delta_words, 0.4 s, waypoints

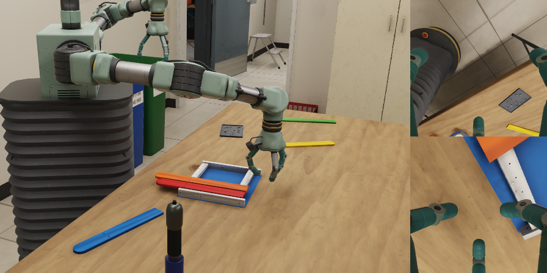R 214 609 1358, 0 100 0, -17 0 99, 60, tips 0 -38 140, 33 19 140, -33 19 139. L -200 369 2070, 0 100 1, 46 0 89, 140, tips 0 78 147, 68 -39 147, -68 -39 147. Base. Camera 1421, 1 34 94, 100 -2 0

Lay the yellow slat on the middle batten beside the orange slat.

R away 1 tipaway 0 open 1t500499501i500500500m500500500 L right 1 down 1 away 1 tipaway 0 close 1t500500500i500500500m500500500 B558606500
